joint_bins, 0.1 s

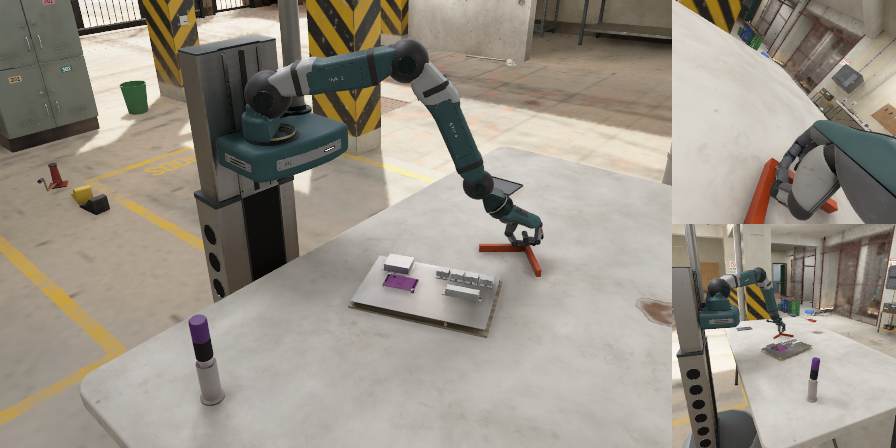R joints -40 71 85 -20 4, 546 439 18, 7 12 -99, 79 60 12, 0, tips 18 39 106, 19 51 108, 6 44 68. Torso joints 716. Base. Camera 1188 -785 815, -66 58 -48, 67 74 -4

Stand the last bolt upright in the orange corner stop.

128 128 128 128 128 0 128 128 128 128 128 128 128 128 128 128 128 128 128
